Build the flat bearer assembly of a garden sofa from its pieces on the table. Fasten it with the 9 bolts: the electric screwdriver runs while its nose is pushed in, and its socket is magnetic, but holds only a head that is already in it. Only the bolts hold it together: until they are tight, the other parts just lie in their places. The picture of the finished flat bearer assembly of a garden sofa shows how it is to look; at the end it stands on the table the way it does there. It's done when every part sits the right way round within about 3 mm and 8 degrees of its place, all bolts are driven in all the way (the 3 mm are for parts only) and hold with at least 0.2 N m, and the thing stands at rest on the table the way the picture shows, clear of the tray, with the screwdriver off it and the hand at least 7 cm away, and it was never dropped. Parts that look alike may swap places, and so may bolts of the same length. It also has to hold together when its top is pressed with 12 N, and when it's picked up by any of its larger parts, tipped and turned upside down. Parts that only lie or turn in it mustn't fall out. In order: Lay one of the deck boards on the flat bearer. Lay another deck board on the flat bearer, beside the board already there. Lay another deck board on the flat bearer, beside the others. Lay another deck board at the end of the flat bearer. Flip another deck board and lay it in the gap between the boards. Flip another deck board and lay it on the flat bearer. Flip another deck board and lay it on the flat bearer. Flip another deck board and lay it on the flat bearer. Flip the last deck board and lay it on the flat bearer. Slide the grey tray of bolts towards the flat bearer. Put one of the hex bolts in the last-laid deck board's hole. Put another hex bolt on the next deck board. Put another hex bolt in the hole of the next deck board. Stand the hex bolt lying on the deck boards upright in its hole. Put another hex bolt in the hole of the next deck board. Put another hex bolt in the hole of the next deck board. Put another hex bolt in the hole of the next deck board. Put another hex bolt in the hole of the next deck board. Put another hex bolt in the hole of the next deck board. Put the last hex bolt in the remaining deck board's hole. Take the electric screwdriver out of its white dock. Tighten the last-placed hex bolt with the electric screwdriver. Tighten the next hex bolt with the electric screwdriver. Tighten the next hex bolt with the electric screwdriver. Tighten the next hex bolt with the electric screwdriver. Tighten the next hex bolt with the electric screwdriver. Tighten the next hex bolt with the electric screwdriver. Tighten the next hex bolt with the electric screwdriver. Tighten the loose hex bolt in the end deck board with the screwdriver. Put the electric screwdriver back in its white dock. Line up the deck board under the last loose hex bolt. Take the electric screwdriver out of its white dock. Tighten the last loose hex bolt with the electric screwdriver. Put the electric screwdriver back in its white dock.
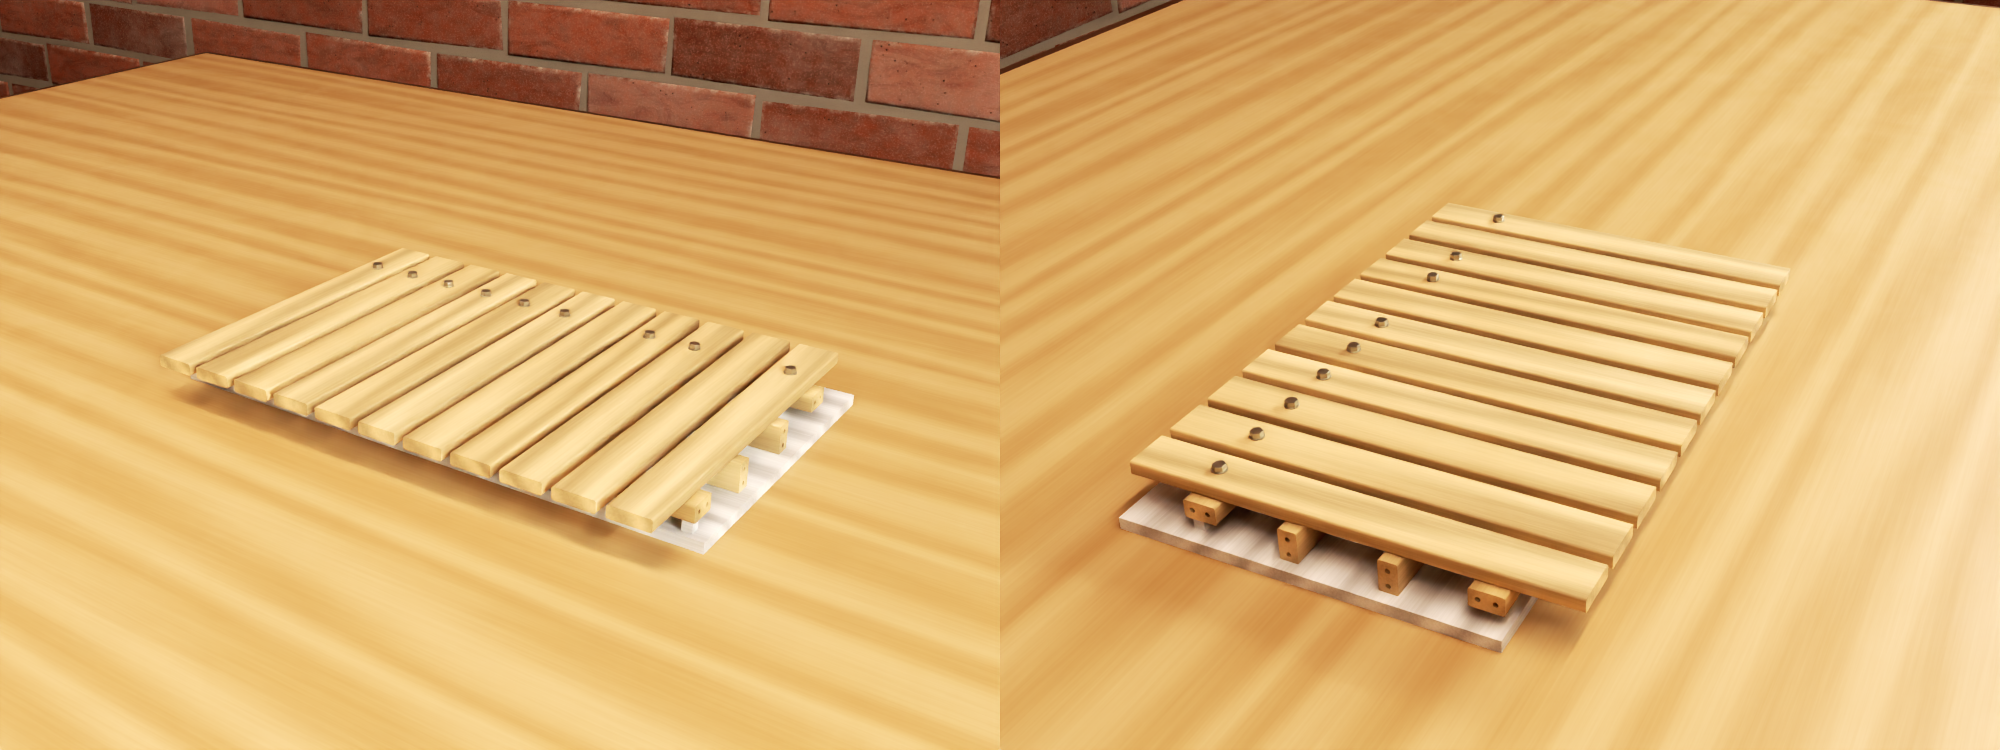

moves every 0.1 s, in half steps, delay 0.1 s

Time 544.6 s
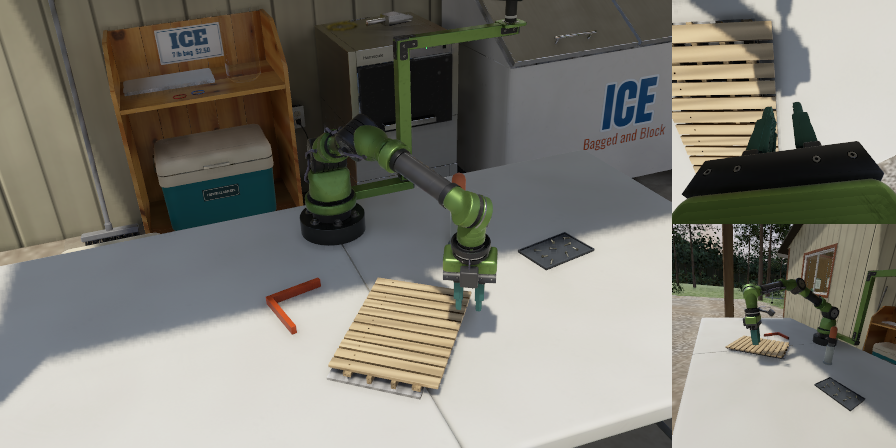C529 R550694509500599517600501492026e504626561

R559492552508422501500
R557494554508422503500
R555496558508424503500
R550496559506424505500
R546496559506422505500
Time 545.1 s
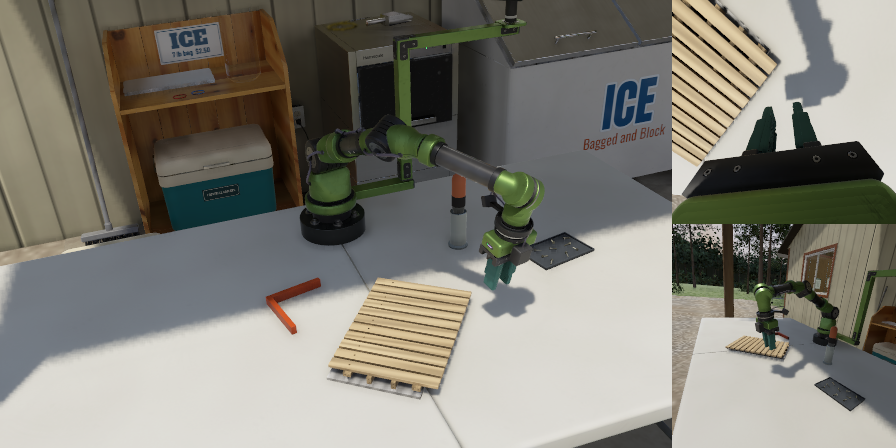C529 R566692525485597519579501561026e519628567

R546496559505422507500
R546496559503424506500e537494532
R544498559501424506500
R542500559501422506500
R540502560501422508500
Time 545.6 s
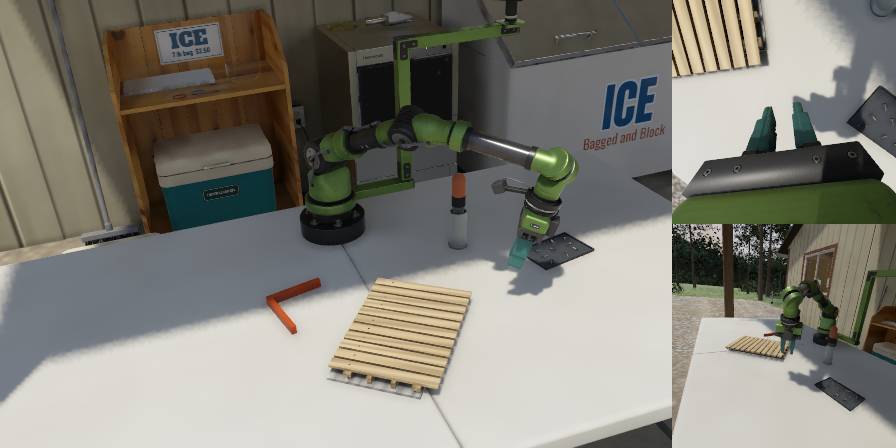C529 R577691539470595506524501597026e527627574

R536500562499424508500
R534502564499424506500
R534502566499424506500e505474529
R534502566497424506500
R532502563495424506500
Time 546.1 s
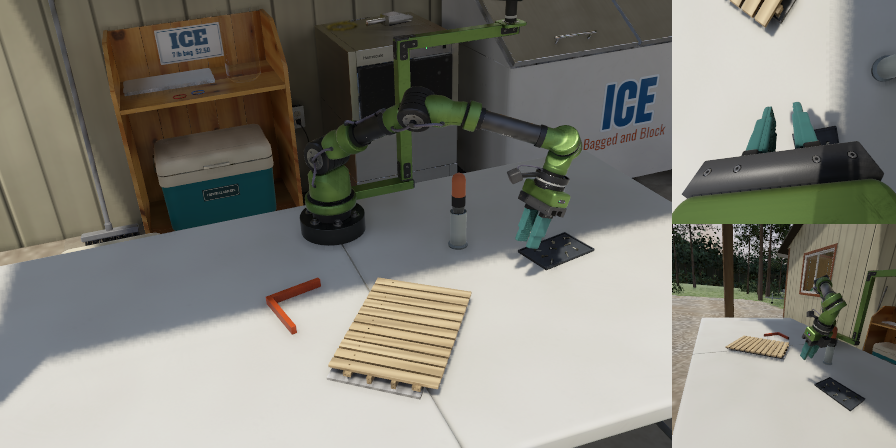C529 R587691557468593482452501588026e532620584

R532502563493422505500
R530502563494424503500
R528502565494424503500e490476517
R525504569494424501500
R523506571494424501500
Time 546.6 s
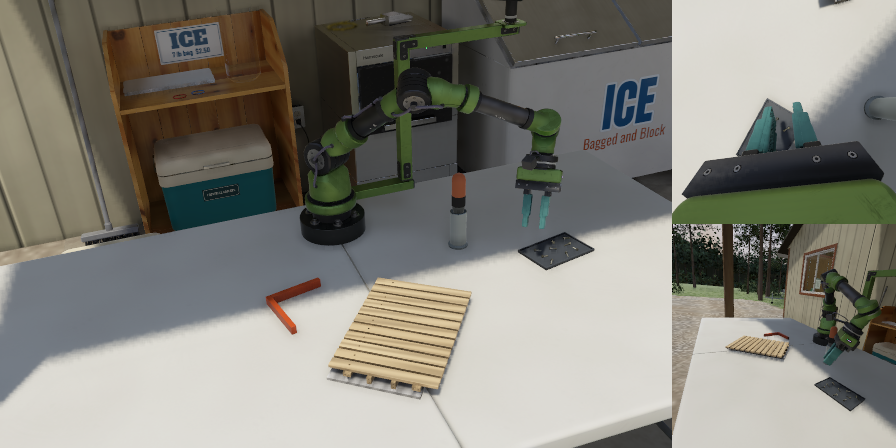C529 R596692576489590457403500525026e530611592

R521506572494424501500
R519504570494428499500
R516502562494436497500e484484502
R511502549496450500500
R509502533498468500500
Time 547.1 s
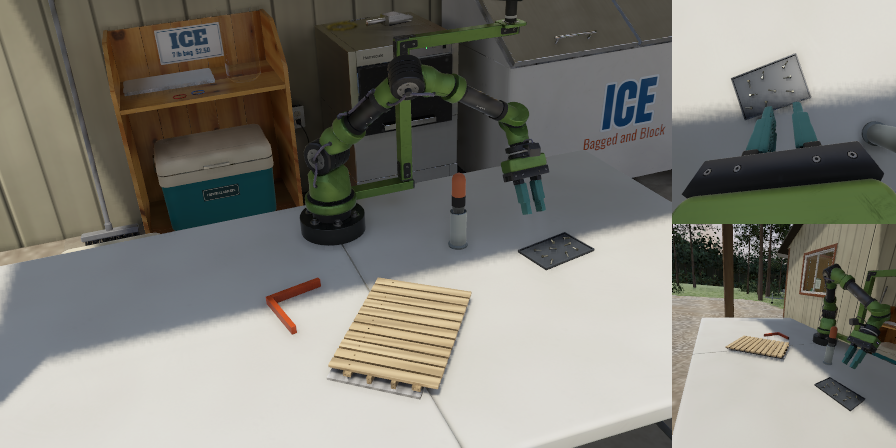C529 R601693595520587454408500460026e526606595

R504502519500482500500
hold
R500500500
hold
hold
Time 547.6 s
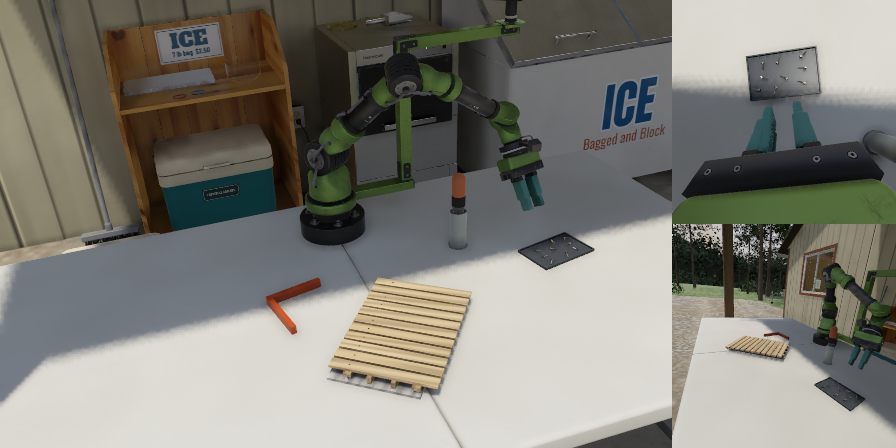C529 R602694598525587457414500449026e526606595

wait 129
R500500500500502500474
R496500498500510500500
R490500495498520500500
R483502492498538500500
R475502489498552500500
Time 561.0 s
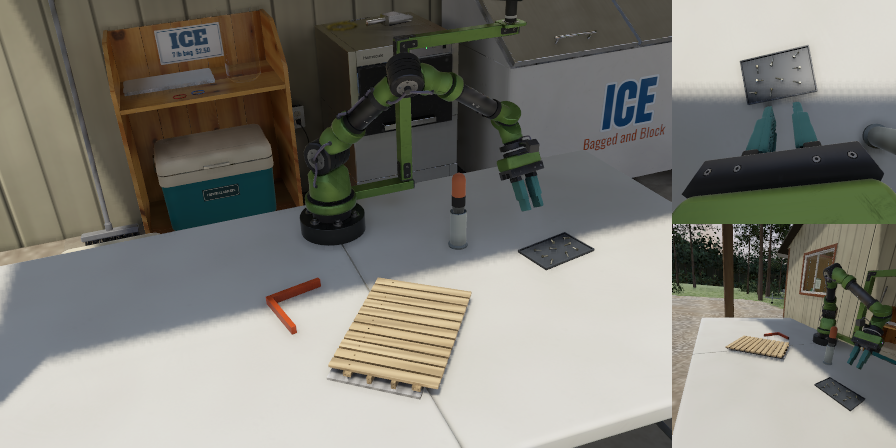C529 R601694597520586453408499460021e527606596

R469502487498566500500
R467502487496574500500
R467500489496578500500e527524509
R467500489498578502500
R467502491498578502500
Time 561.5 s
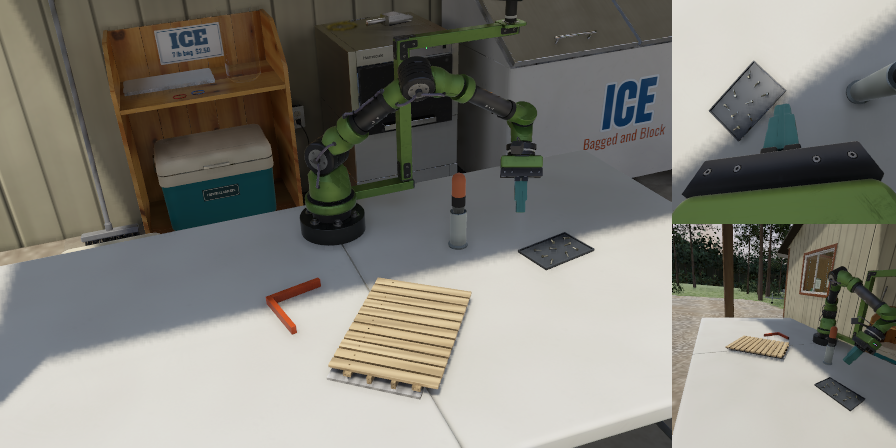C529 R591694594483585450405500532000e535611601

R469502491498576502500
R473502493498576502500
R475502493498578502500
R476504496498578504500
R480504494498576504500e511532475
